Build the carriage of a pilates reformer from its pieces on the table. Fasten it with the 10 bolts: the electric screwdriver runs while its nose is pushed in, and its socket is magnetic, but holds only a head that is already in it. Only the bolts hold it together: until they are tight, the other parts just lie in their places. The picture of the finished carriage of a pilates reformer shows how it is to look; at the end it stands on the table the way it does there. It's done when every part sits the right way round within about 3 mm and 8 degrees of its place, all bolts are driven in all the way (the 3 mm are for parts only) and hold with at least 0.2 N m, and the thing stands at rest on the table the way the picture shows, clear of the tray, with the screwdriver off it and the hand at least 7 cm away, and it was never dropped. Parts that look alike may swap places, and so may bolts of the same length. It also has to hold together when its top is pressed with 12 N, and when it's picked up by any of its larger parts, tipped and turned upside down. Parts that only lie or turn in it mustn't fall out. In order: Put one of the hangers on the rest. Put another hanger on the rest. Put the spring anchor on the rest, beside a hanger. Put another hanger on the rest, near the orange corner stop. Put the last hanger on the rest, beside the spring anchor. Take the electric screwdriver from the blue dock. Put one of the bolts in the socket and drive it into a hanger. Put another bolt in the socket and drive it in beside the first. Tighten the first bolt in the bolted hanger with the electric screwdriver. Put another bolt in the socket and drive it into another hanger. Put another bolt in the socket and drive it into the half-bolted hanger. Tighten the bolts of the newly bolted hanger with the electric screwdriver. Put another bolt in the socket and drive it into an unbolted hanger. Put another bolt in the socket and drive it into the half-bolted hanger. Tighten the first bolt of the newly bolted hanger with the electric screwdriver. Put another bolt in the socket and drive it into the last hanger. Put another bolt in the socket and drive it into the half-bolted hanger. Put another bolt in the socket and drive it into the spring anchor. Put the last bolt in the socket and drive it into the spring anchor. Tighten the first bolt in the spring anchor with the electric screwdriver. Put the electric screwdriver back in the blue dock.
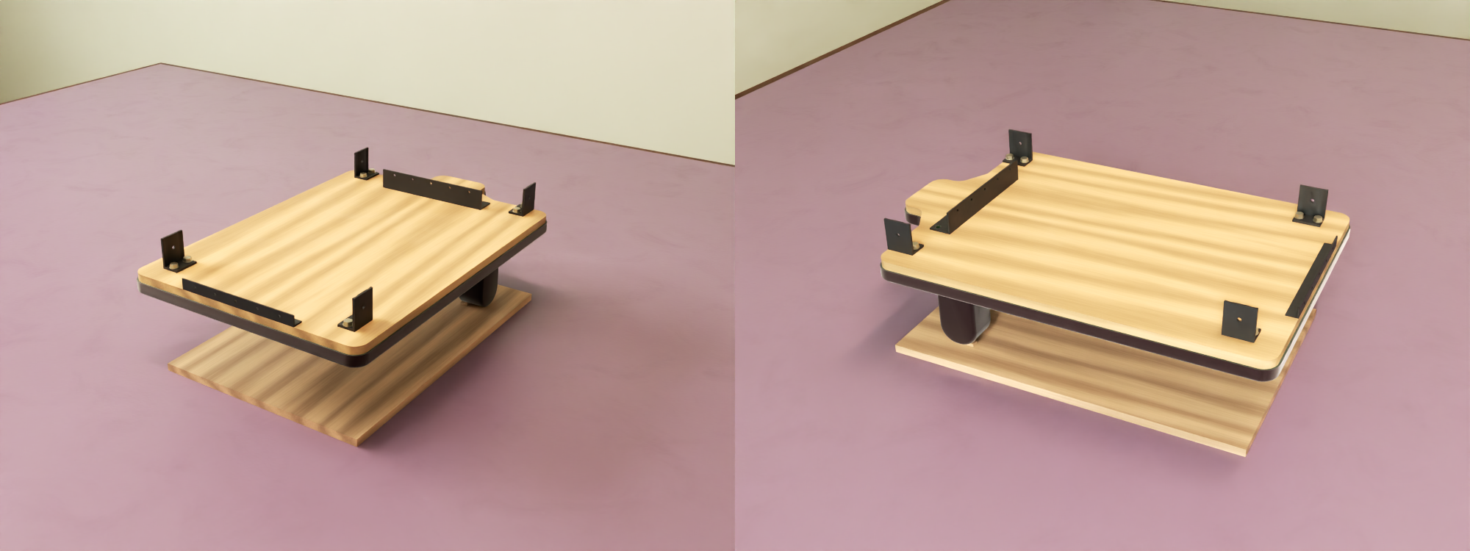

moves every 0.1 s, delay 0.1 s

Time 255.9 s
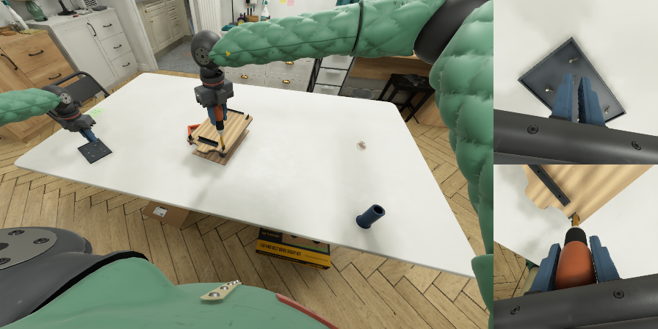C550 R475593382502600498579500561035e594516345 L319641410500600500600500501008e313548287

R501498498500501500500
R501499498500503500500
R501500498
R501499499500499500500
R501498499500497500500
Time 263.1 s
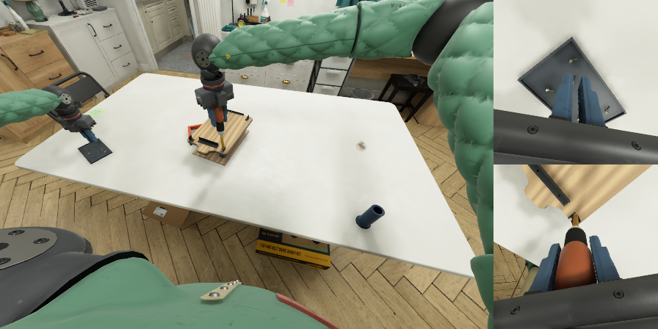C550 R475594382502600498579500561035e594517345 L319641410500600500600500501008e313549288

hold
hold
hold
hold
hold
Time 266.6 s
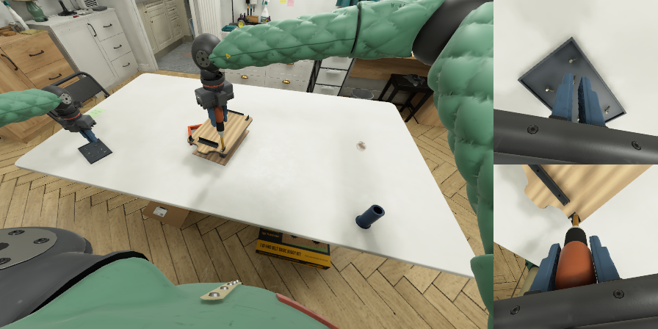C550 R475594382502600498579500561035e594517345 L319641410500600500600500501008e313549288

hold
hold
hold
hold
hold
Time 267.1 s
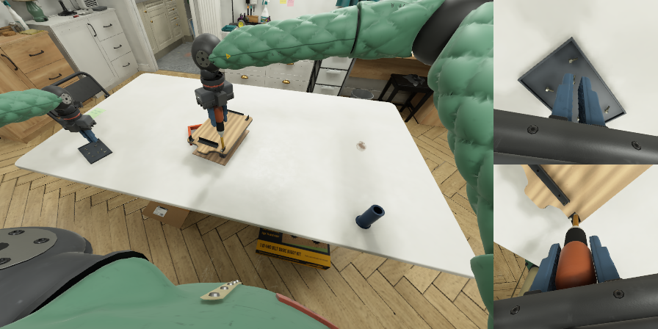C550 R475594382502600498579500561035e594517345 L319641410500600500600500501008e313549288

hold
hold
hold
hold
hold
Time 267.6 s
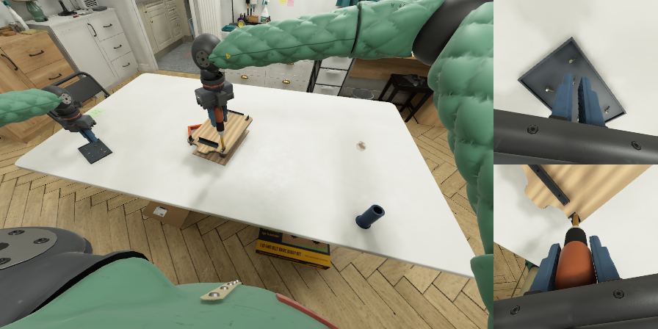C550 R475594382502600498579500561035e594517345 L319641410500600500600500501008e313549288

hold
hold
hold
hold
hold
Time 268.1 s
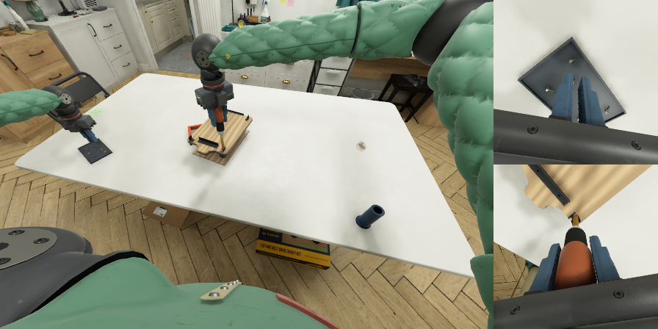C550 R475594382502600498579500561035e594517345 L319641410500600500600500501008e313549288

hold
hold
hold
hold
hold
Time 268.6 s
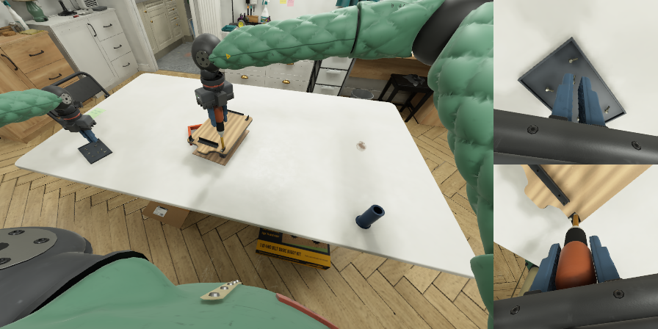C550 R475594382502600498579500561035e594517345 L319641410500600500600500501008e313549288

hold
hold
hold
hold
hold
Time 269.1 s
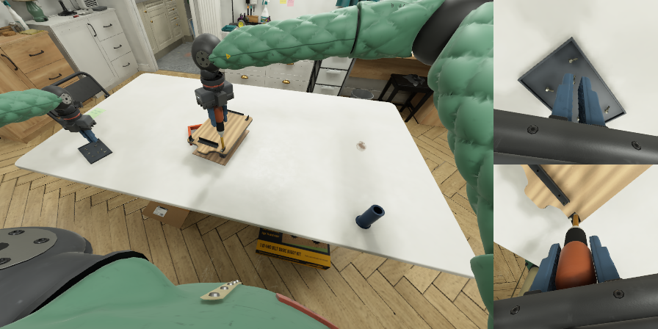C550 R475594382502600498579499561035e594517345 L319641410500600500600500501008e313549288

hold
hold
hold
hold
hold
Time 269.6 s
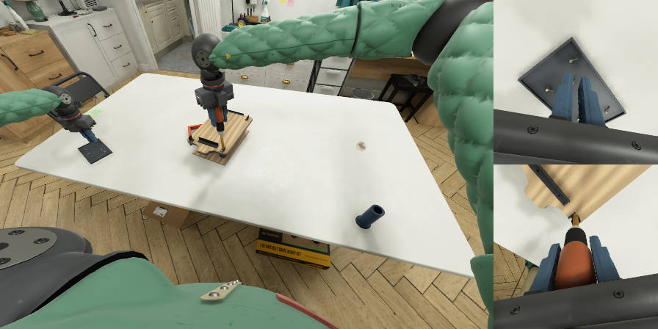C550 R475594382502600498579499561035e594517345 L319641410500600500600500501008e313549288

hold
hold
hold
hold
hold
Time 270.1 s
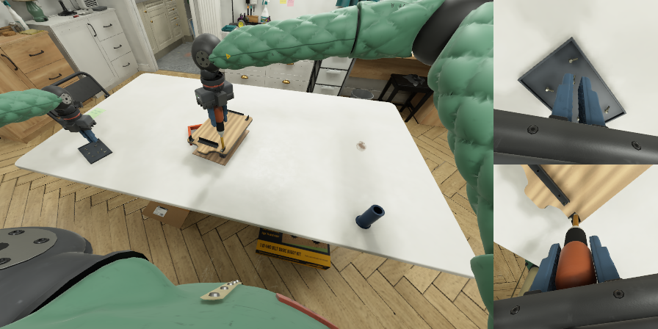C550 R475594382502600498579500561035e594517345 L319641410500600500600500501008e313549288

hold
hold
hold
hold
hold
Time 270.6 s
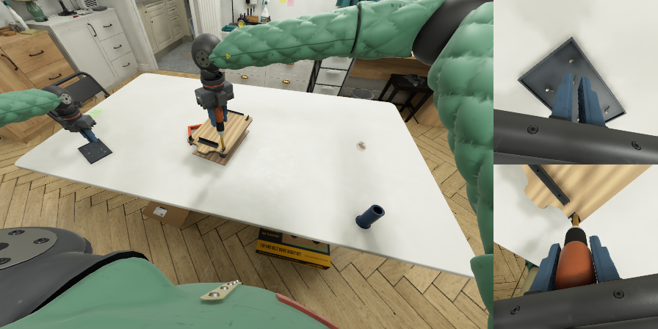C550 R475594382502600498579499561035e594517345 L319641410500600500600500501008e313549288

hold
hold
hold
hold
hold
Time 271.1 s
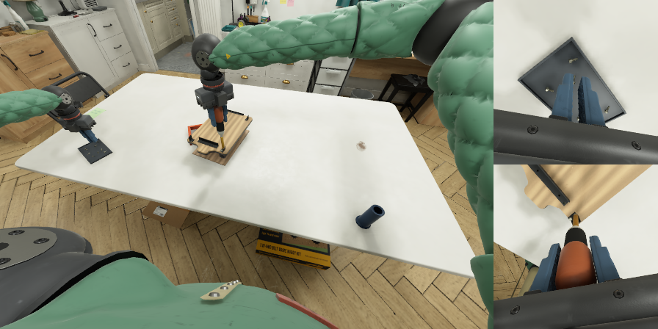C550 R475594382502600498579499561035e594517345 L319641410500600500600500501008e313549288

hold
hold
hold
hold
hold
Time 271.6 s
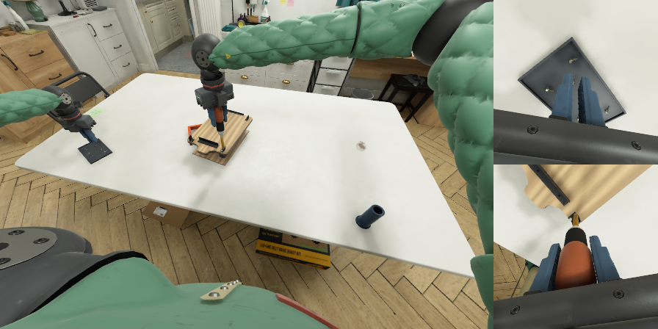C550 R475594382502600498579500561035e594517345 L319641410500600500600500501008e313549288

hold
hold
hold
hold
hold
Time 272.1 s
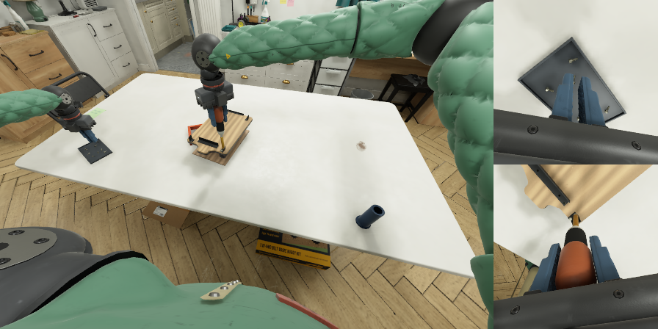C550 R475594382502600498579500561035e594517345 L319641410500600500600500501008e313549288

hold
hold
R500498498
R500497498
R499496499
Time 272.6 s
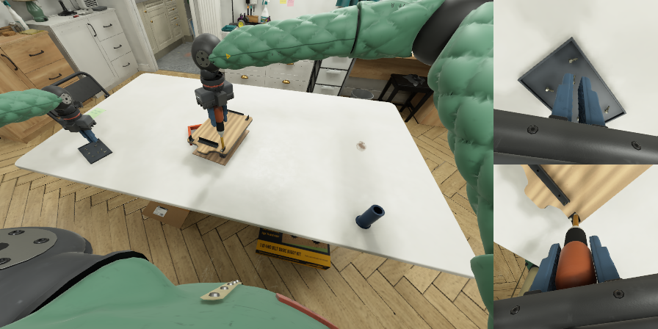C550 R475594382502600498579499561035e594517345 L319641410500600500600500501008e313549288

R500495499
R500493499
hold
hold
hold
